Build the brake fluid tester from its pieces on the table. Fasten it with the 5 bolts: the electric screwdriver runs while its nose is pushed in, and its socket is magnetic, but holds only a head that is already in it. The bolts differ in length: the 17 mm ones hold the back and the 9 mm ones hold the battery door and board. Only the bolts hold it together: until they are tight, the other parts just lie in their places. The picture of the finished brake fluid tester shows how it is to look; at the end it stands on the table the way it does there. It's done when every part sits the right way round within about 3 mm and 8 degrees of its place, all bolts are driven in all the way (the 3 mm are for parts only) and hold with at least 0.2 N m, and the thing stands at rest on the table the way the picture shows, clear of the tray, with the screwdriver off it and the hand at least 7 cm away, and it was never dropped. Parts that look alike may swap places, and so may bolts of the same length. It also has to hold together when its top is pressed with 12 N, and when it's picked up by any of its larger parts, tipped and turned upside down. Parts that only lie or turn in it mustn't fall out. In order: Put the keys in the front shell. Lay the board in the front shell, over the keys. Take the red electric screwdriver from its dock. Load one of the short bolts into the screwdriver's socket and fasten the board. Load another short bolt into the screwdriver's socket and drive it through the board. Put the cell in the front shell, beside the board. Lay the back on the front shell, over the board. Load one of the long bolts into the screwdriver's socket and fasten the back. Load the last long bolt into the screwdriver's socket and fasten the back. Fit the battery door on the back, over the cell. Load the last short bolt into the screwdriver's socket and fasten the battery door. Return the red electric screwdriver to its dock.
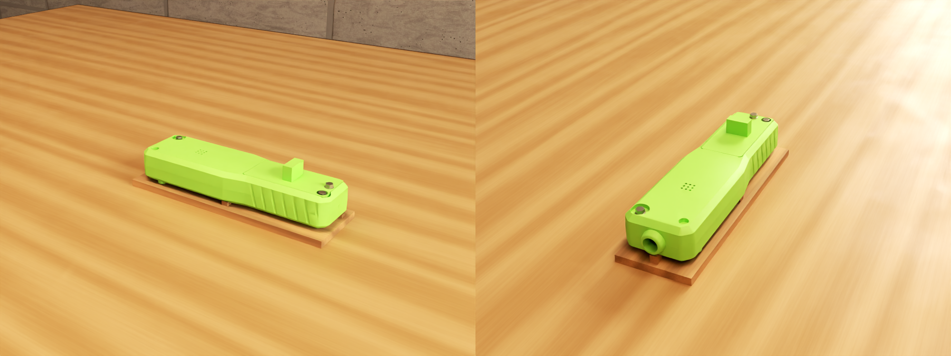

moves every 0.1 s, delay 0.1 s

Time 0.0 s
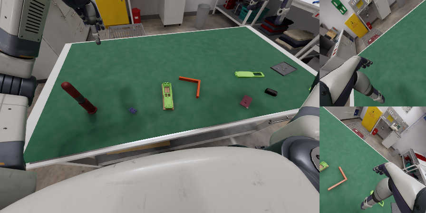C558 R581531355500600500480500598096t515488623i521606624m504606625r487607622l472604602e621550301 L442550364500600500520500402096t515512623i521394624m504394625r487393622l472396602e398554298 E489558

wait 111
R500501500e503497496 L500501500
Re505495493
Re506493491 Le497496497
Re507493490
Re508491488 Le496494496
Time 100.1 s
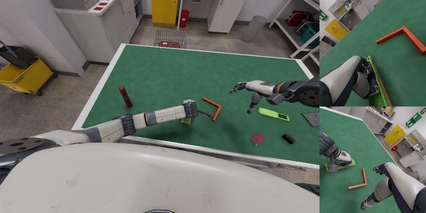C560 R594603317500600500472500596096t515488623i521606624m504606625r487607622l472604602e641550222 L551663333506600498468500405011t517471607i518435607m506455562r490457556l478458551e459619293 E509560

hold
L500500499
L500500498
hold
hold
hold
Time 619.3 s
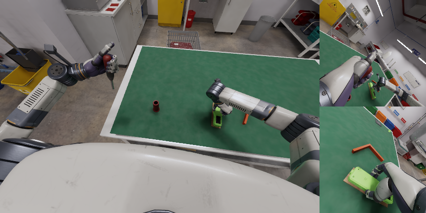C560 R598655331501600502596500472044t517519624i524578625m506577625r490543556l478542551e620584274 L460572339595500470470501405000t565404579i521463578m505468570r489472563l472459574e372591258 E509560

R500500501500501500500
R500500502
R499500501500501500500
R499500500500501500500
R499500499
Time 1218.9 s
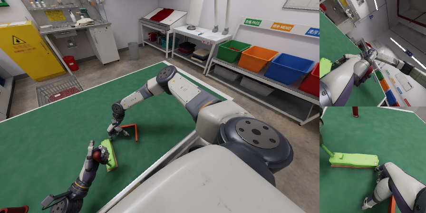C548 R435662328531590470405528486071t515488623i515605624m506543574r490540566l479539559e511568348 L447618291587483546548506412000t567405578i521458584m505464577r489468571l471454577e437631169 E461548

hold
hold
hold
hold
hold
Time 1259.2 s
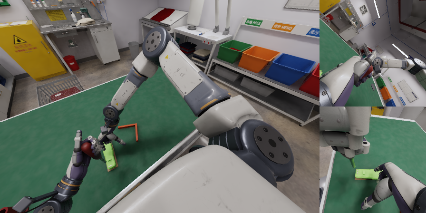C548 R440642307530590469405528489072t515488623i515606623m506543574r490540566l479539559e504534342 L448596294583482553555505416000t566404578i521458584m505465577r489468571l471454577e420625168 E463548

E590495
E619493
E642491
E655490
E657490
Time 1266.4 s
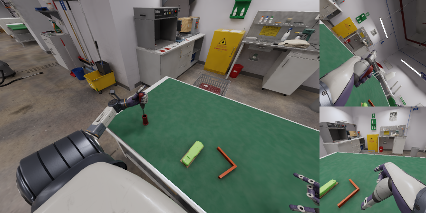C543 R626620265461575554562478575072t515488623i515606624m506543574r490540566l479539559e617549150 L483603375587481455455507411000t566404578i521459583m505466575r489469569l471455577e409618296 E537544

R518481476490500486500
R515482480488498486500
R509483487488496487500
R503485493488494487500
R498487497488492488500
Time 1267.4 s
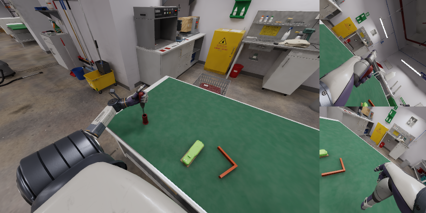C543 R630607255494599514536490593072t515488623i515606624m506543574r490540566l479539559e611504170 L483602375587481455455507411000t566404578i521459583m505466575r489469569l471455577e409617296 E537544

R482503509491489495500
R486503506493492497500
R491503503496495499500
hold
R499500499500499500500
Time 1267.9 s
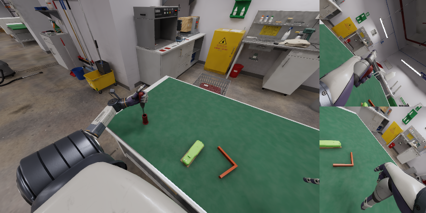C544 R623609258500600500522500598072t515488623i515606624m506543574r490540566l479539559e610498182 L483602375587481455455507411000t566404578i521459583m505466575r489469569l471455577e409617296 E537544

hold
hold
hold
hold
hold
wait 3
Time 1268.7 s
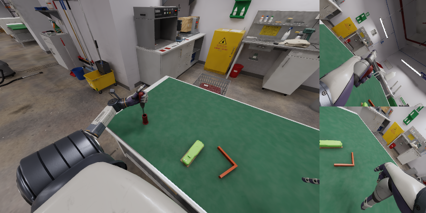C543 R623609258500600500521500598072t515488623i515606624m506543574r490540566l479539559e610498182 L483602375587481455455507411000t566404578i521459583m505466575r489469569l471455577e409617296 E537544

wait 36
L500501499
L500504499
L501509500501500500500
L501513500
L501517500
L500520499
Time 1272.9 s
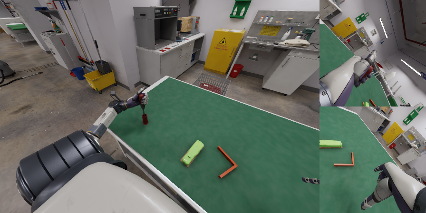C544 R623609258500600500521500598072t515488623i515606624m506543574r490540566l479539559e610498182 L483606375587481455455507411000t566404578i521459583m505466575r489469569l471455577e410618296 E537544

L500524499m500498493
L501525499
L501523500
L500520500
L500516500
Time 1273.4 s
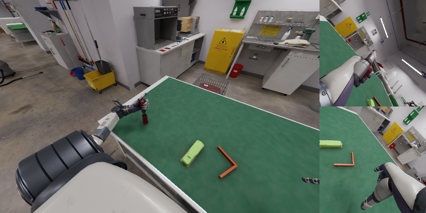C544 R623609258500600500521500598072t515488623i515606624m506543574r490540566l479539559e610498182 L483618375587481455455507411000t566404578i521459583m505466575r489469569l471455577e415622295 E537544

L501512499
L500508500
L500507500
L500506500
L500505500e500499501
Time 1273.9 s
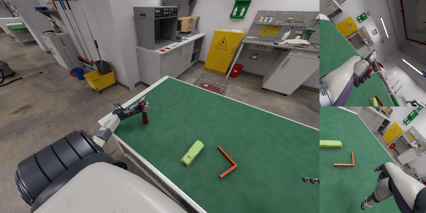C543 R623609258500600500521500598072t515488623i515606624m506543574r490540566l479539559e610498182 L483624375587481455455508411000t566404578i521459583m505466575r489469569l471455577e418623296 E537544

L500503500
L500502500
hold
R500500500
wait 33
L499501501500500499500i500501496m500500495
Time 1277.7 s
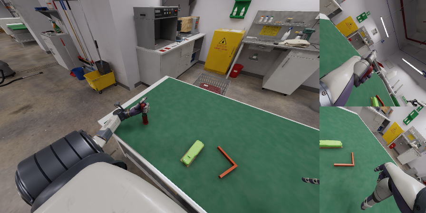C543 R623609258500600500521500598072t515488623i515606624m506543574r490540566l479539559e610498182 L484625375587482454455508411000t566404578i521459583m505466575r489469569l471455577e418623296 E537544

Li500496500m500495503r500497505l500498502
Li501481513m500479523r500481522l499490509
Li502470519m500460533r498458534l498479513
Lt499500501i502467516m500457527r501461527l498481510
L501500499m500475511r499473511l498488505
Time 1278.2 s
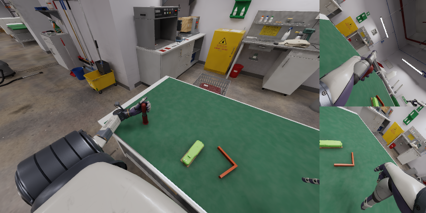C544 R623609258500600500521500598072t515488623i515606624m506543574r490540566l479539559e610498182 L483626375587481454455508411000t565405579i523430603m505429608r489433603l470437590e418623296 E537544

Li500489502m500488503r498488502l499495501
Lm500495501
hold
hold
hold
hold
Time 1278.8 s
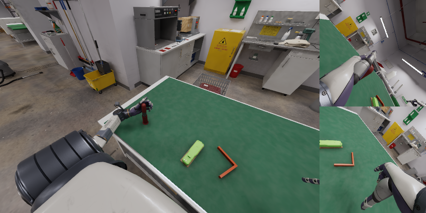C543 R623609258500600500521500598072t515488623i515606624m506543574r490540566l479539559e610498182 L483626375587481454455508411000t565405580i523419605m505416611r487421605l469432591e418623297 E537544

hold
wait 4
L500500501
L500501504
L500501508
L498501511
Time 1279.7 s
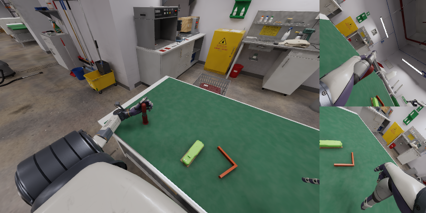C543 R623609258500600500521500598072t515488623i515606624m506543574r490540566l479539559e610498182 L483626376587481454455508411000t565405580i523419605m505416611r487421605l469432591e419623297 E537544

L493501514
L486502515
L479504516
L475506517
L473504518
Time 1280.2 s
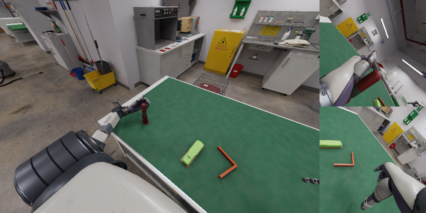C543 R623609258500600500521500598072t515488623i515606624m506543574r490540566l479539559e610498182 L475627384587481454455508411000t564404580i523419605m505416611r487421605l469432591e421620307 E537544

L473501517
L473492514
L474480511e487484511
L475470509
L477465509e489490503
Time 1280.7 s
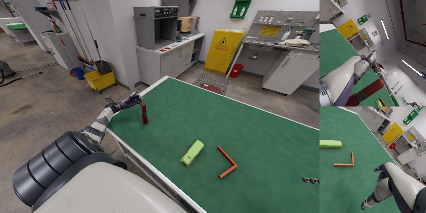C543 R623609258500600500521500598072t515488623i515606624m506543574r490540566l479539559e610498182 L461621391587481454455508411000t564404580i523419605m505416611r487421605l469432591e417612314 E537544

L482470507
L488479506
L494490503
hold
hold
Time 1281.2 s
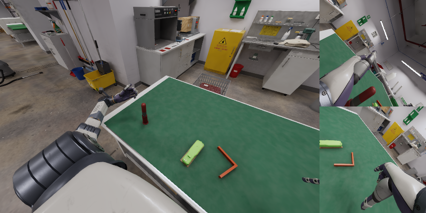C543 R623608258500600500521500598072t515488623i515606624m506543574r490540566l479539559e609498182 L456611394587481454455508411000t564404580i523419605m505416611r487421605l469432591e415609316 E537544

L500500500
hold
hold
hold
hold
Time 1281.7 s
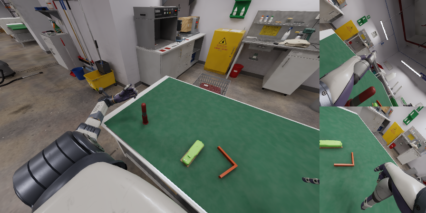C543 R623608258500600500521500598072t515488623i515606624m506543574r490540566l479539559e609498182 L456611394587481454455508411000t564404580i523419605m505416611r487421605l469432591e415609316 E537544

hold
hold
hold
hold
hold
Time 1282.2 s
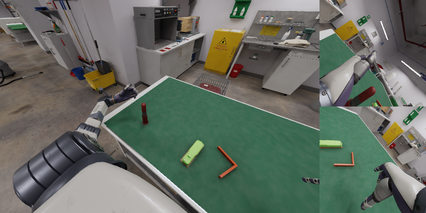C543 R623608258500600500521500598072t515488623i515606624m506543574r490540566l479539559e610498182 L456611394587481454455508411000t564404580i523419605m505416611r487421605l469432591e415609316 E537544

done
